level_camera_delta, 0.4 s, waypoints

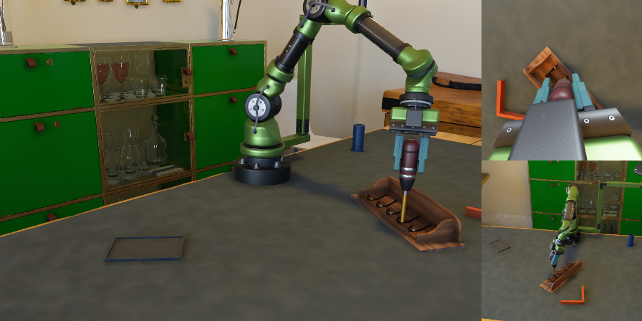R 357 295 934, -14 93 -34, -94 -1 35, 37. Camera 443, 0 29 96, 100 0 0

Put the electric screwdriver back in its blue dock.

R501501495504500501463
